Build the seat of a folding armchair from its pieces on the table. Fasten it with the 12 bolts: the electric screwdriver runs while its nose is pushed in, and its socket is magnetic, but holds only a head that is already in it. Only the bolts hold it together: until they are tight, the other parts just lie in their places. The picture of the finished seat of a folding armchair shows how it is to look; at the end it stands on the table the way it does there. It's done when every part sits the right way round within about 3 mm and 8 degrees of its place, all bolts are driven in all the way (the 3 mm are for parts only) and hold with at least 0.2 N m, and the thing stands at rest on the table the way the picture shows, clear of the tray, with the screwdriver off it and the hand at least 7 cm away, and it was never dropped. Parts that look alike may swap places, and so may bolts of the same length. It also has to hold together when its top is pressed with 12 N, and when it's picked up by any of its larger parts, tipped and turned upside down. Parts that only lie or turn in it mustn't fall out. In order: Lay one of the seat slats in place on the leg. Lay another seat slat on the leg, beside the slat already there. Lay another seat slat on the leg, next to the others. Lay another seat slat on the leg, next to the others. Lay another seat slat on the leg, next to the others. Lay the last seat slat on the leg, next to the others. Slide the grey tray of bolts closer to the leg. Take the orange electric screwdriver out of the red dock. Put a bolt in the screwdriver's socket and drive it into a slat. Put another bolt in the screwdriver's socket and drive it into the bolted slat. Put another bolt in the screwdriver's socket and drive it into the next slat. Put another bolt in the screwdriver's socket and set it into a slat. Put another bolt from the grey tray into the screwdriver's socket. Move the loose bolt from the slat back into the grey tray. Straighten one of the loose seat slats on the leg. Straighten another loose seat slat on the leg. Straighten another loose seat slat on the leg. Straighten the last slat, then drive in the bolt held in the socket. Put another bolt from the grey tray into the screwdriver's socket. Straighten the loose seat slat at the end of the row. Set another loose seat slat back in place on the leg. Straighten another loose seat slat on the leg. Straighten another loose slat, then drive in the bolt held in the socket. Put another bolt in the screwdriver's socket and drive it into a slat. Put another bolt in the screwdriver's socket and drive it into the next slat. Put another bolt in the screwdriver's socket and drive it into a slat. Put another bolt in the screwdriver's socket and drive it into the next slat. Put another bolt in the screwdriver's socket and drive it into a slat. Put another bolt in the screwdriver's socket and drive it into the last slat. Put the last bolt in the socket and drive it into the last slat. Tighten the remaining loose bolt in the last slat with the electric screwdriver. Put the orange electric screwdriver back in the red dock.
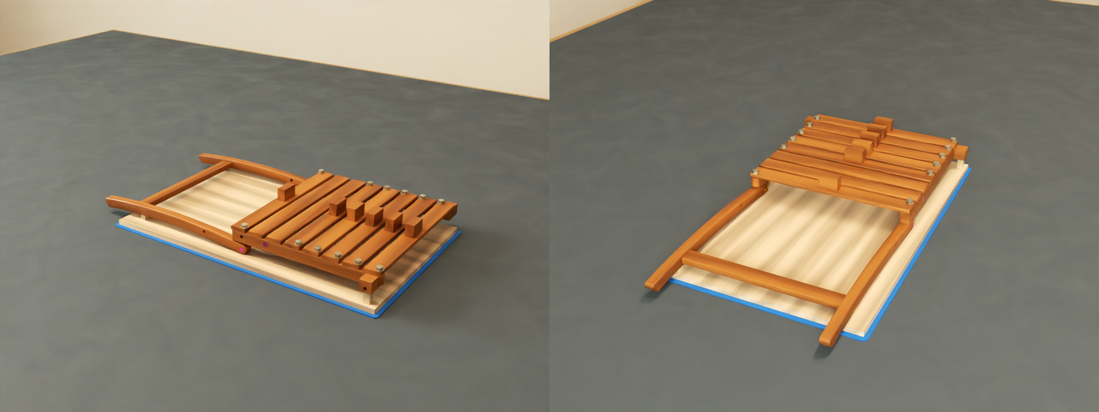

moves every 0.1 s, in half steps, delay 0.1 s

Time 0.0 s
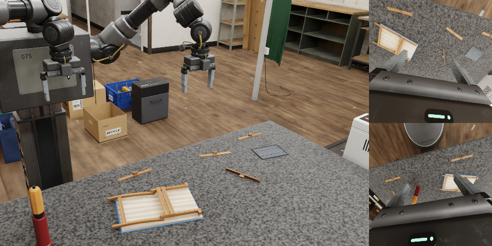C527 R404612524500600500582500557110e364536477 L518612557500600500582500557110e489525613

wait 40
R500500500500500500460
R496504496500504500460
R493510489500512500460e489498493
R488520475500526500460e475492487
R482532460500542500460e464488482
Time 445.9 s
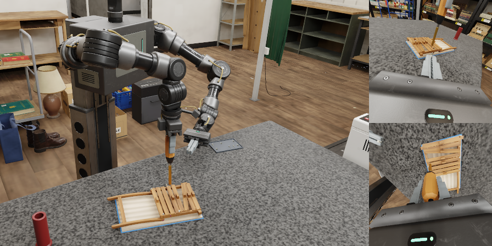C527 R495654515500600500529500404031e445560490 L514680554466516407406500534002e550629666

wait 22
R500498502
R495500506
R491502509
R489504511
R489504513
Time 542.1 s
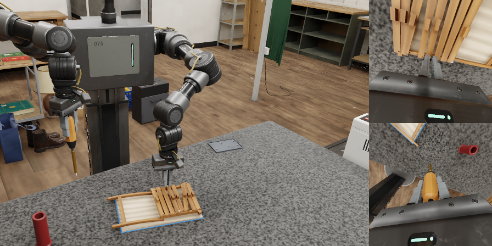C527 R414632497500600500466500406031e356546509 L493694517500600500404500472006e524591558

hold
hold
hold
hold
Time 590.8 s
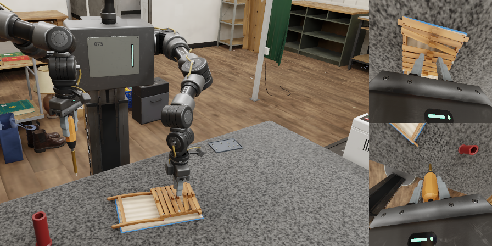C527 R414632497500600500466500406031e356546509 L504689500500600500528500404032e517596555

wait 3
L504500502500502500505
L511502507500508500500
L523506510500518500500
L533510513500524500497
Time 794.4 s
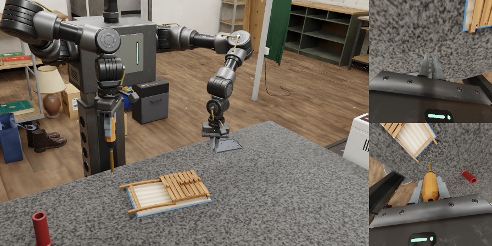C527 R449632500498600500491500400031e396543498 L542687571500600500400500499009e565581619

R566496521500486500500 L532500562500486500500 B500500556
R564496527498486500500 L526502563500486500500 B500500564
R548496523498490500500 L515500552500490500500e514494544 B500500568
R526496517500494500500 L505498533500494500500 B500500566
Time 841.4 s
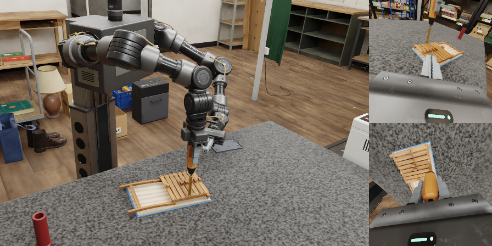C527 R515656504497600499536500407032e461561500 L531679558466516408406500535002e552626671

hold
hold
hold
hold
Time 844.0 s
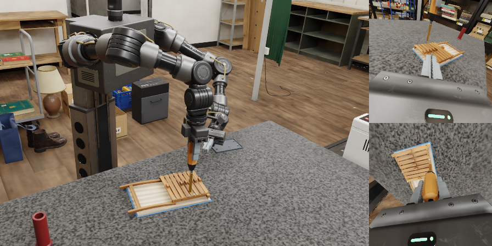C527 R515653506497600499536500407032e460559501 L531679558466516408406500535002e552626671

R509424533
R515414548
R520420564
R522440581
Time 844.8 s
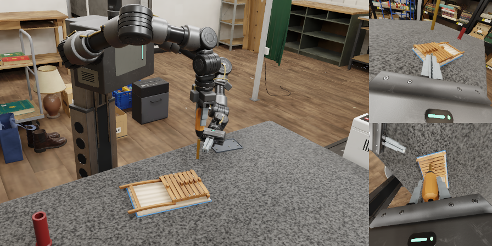C527 R523633534497600498536499407032e468546516 L531679558466516408406501535002e552626671

R530502604
R529502589e540500560
R523502575e530490559
R515504554
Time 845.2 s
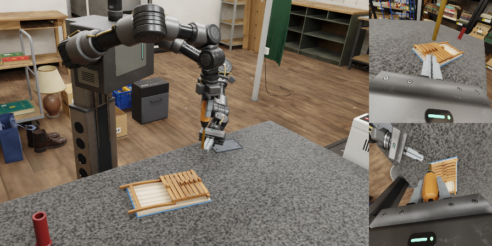C527 R528634552497600498536500407032e476546528 L531679558466516408406501535002e552626671

R508504539
R504504519
R501500506
hold
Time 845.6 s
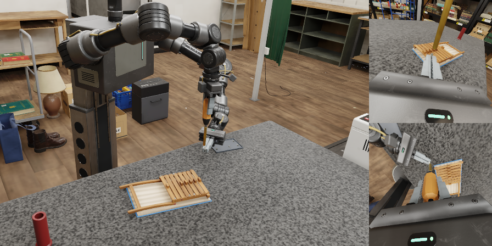C527 R530635557497600499536500407032e478547531 L531679558466516408406501535002e552626671

hold
hold
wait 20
R504502504
R507506509
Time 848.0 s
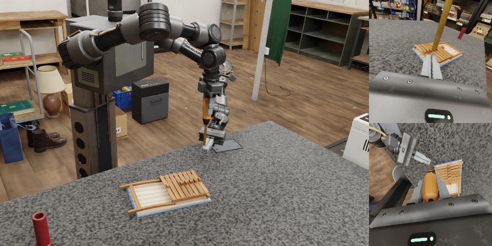C527 R530635557497600499536500407032e479547531 L531679558466516408406501535002e552626671

R507510507
R504510502
R502508500
R500506500
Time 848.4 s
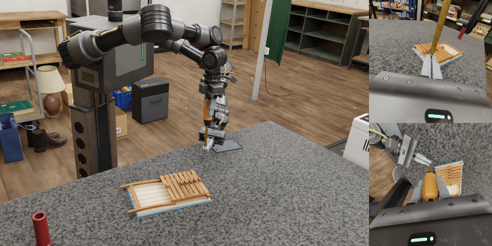C527 R531637558497600498536500407032e480549532 L531679558466516408406501535002e552626671

R498502504
R497500506
R496500504
R494500499
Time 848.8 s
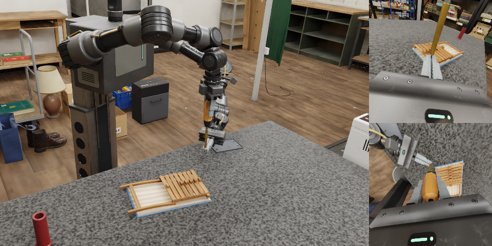C527 R531638559497600498536499407032e480549532 L531679558466516408406500535002e552626671

R498500496
R502500496
R504500500
R501500506
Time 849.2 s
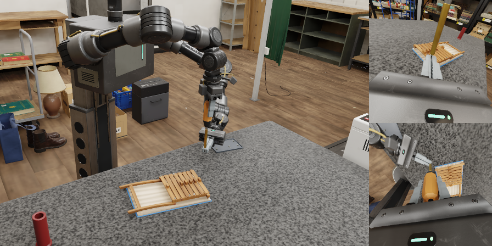C527 R531638558497600499536500407032e480549532 L531679558466517408406501535002e552626671

R497500506
R494498499
R498500496
R502500496 L500498498500500502500
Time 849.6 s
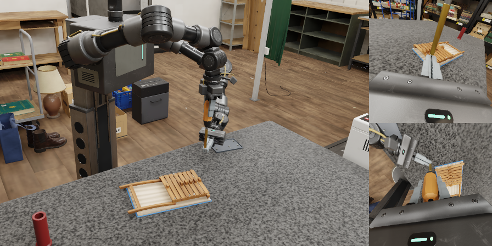C527 R531638559498600498536499407032e480549532 L531679558465516408406501535002e552626671

R504502502 L500498500
R501500508
hold
R496500500
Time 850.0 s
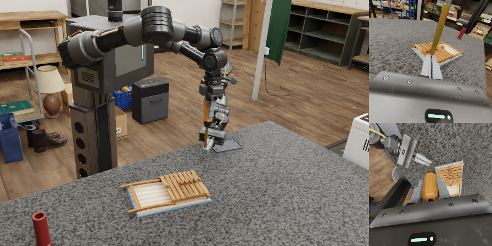C527 R531638559497600498536499407032e480549533 L531679558465516408406500535002e552626671

R499502494
R501502490
hold
hold
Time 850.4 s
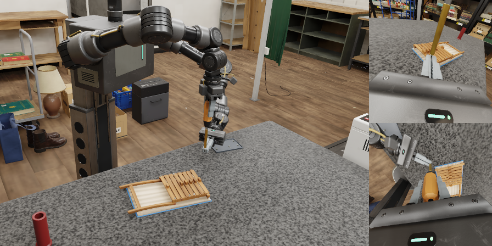C527 R531638558497600499536500407032e480549532 L531680558465517408406500535002e552626671

hold
hold
hold
hold
hold
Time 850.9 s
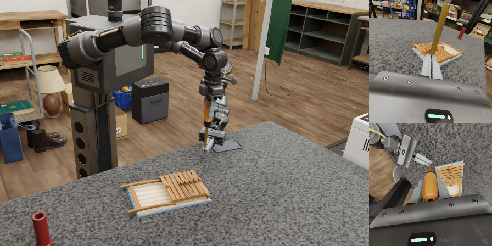C527 R531638558497600499536501407032e480549532 L531679558465517408406500535002e552626671

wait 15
R498500502
R497502506
R497504506
R498508504
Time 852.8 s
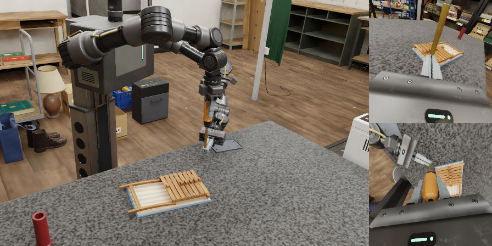C527 R531638559497600498536499407032e480549532 L531680558465517408406500535002e552626671

R500510500
L500496498498500500500
R502506500 L498494498492500501500
R502506500 L498492496483500504500
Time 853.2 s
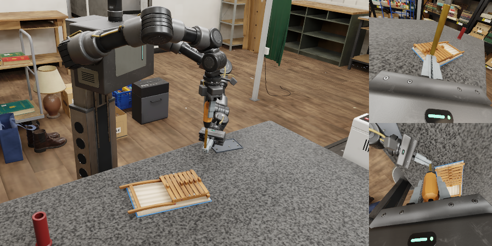C527 R531639559497600498536499407032e480550532 L531680558465516408406500535002e552626671

L496492498479500508500
L496492496477500510500
L496492496481500508500
hold
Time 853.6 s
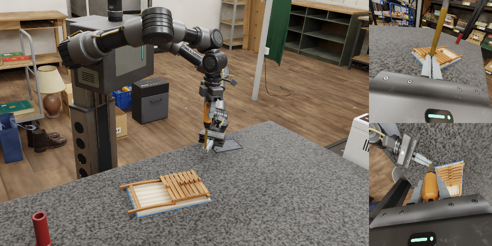C527 R531639559497600498536499407032e481550533 L531679557465503406406500535002e548635671

R500500502
R500496502
R498494500
hold
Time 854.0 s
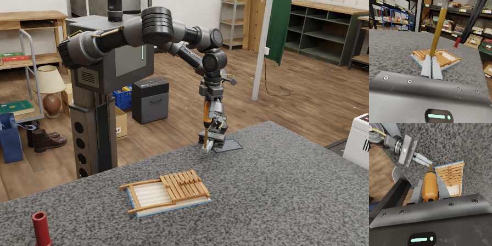C527 R531638559497600498536500407032e480549533 L530679557465500406406500535002e547635670

hold
hold
L500498502498500500505
hold
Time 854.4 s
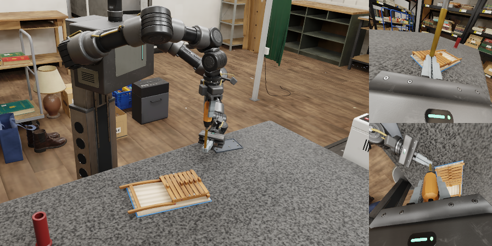C527 R531638559497600499536500407032e480549532 L530678557465500406406500535002e547635670

hold
L498498500
hold
hold
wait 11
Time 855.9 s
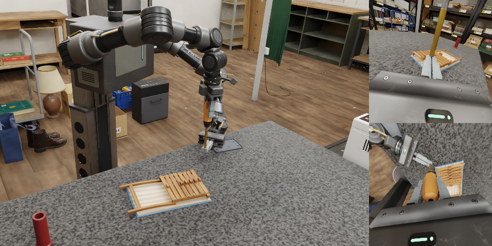C527 R531638559497600499536500407032e480549532 L530679557465500406406500535002e547636670

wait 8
L500498500500500500515
L500498500500500500511
R500500500
hold
hold
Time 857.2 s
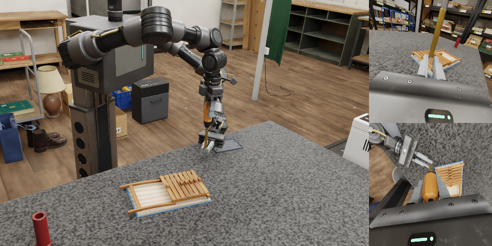C527 R531638558498600498536499407032e480549532 L530678557465500406406500535012e547635670

R500492500 L501500508
R500482500 L506504521500500500497
R496478498e492480503 L513510535504496498500
R488480495 L520512544510490497500
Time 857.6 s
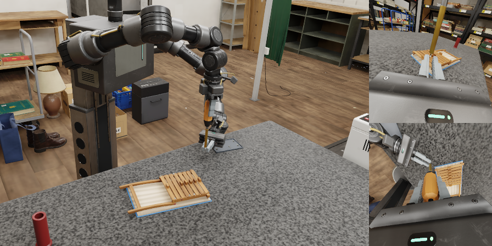C527 R531637558497600499536500407032e480549532 L531679560465500406406500535009e547635672

R474496481 L528510541525478494500
R459516470 L535506534539466490500
R446534456 L537504530551460489500
R437540447 L539502534557456492500e536412524
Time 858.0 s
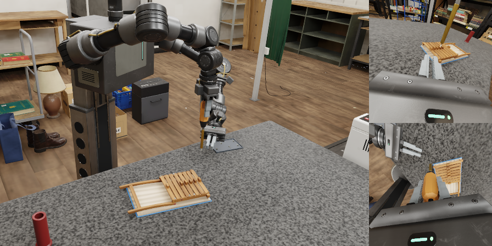C527 R524639553498600498536499407032e475548524 L538681568486524404401499514009e554624683

R433542447 L540502538559452498500
R433544451 L540504540556452502500
R438542458 L538506540554450505500
R450538461 L536506538549444509500
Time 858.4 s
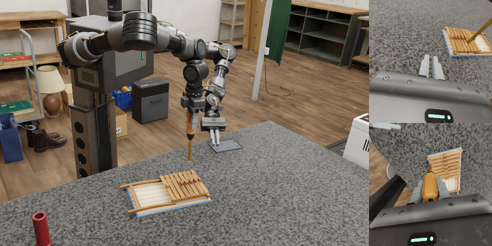C527 R512647544498600498536499407032e469551514 L545682575511556418401499486009e558612684

R465530470 L535506536543440514500e508428418
R478522480 L535506536539438516500
R489514489 L535506536532434517500
R496506496 L533506533526430517500
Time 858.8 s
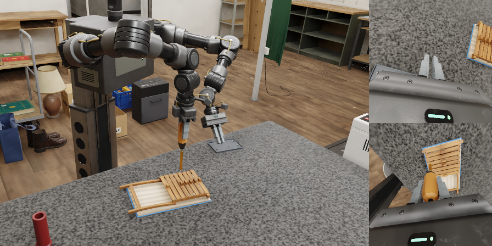C527 R506653538497600499536500407032e464556506 L552683583534579449418499443009e560596666

L527508531520428518500
L521510528516426518500
L517510526513424515500e474496423
L514510523511424515500e473484425
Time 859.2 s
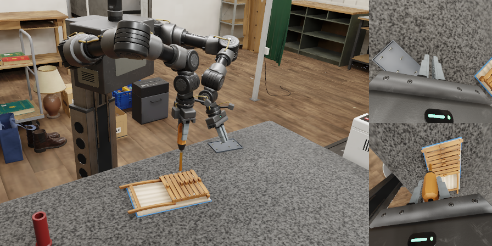C527 R506654538497600499536500407032e464556506 L557684589541587474449498414009e557595655

L512512523506424517500e473468429
L510512525504426517500e478470441
Re498494504 L512508525503426514500e480476456
L510508523501426514500e485488470
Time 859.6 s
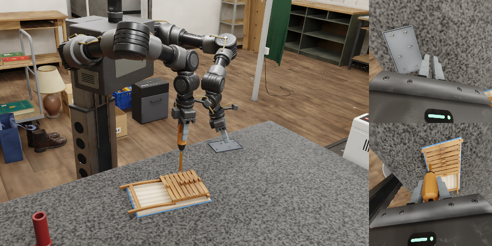C527 R506654538497600499536500407032e464556506 L559687594538593501505499400009e552589640

L510508519498426516500e488490479
R498502502 L506514521496428516500
L508510517493428513500
L506510517493428511500e505516511
